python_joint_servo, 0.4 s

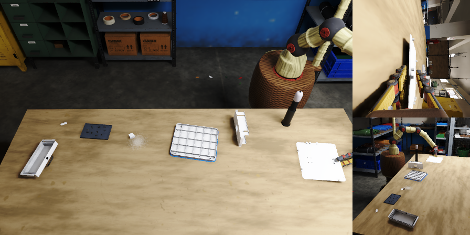R joints -31 40 48 51 -67 91 53, 674 85 788, 21 -95 -24, 2 -24 97, 23. Torso joints 68. Base. Camera 1380 -695 1893, -66 0 -75, 0 100 0
arm.servo_j([-0.536, 0.691, 0.835, 0.890, -1.173, 1.589, 0.920])
arm.gripper.move(0.023)
torso.move(0.068)
base.move(0.000, 0.000, 0.000)

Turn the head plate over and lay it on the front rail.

arm.servo_j([-0.536, 0.689, 0.835, 0.891, -1.173, 1.588, 0.921])
arm.gripper.move(0.000)
